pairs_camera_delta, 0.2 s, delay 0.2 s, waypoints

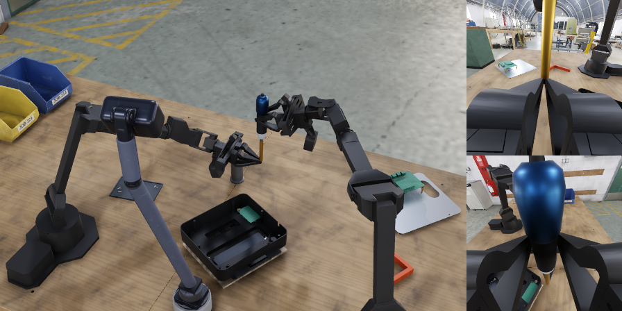R 76 -104 1611, -88 7 47, 35 -59 73, 29. L 71 17 1712, 92 35 -20, -38 59 -71, 2. Camera 1282, -2 -78 -63

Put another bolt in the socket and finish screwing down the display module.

R: position x=+0 y=-1 z=+0 rotation rx=+0.6 ry=-0.7 rz=-0.1 grip=-5 | L: position x=+0 y=-1 z=+0 rotation rx=+0.3 ry=-0.2 rz=+0.6 grip=-2
